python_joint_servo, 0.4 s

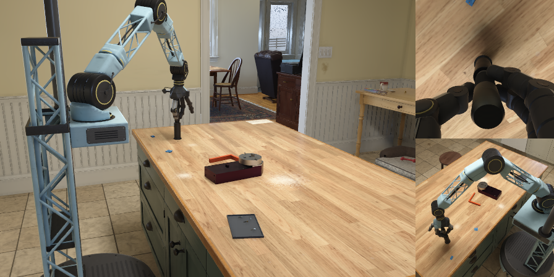R joints -41 47 12 87 -9 45 8, 556 582 897, -1 5 -100, 68 73 3, 20, tips 0 -23 175, 30 11 177, 0 21 178, -30 115 164. Torso joints 506. Camera -14 -1526 1362, 32 91 -26, 94 -33 0
arm.servo_j([-0.714, 0.818, 0.205, 1.521, -0.152, 0.785, 0.137])
arm.gripper.move(0.020)
arm.move_thumb(0.000, -0.023, 0.175)
arm.move_index(0.030, 0.011, 0.177)
arm.move_middle(0.000, 0.021, 0.178)
arm.move_ring(-0.030, 0.115, 0.164)
torso.move(0.506)

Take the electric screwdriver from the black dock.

arm.servo_j([-0.710, 0.793, 0.210, 1.516, -0.147, 0.814, 0.133])
arm.gripper.move(0.005)
arm.move_thumb(0.000, -0.005, 0.168)
arm.move_index(0.030, -0.005, 0.171)
arm.move_middle(0.000, 0.004, 0.172)
arm.move_ring(-0.030, 0.102, 0.172)
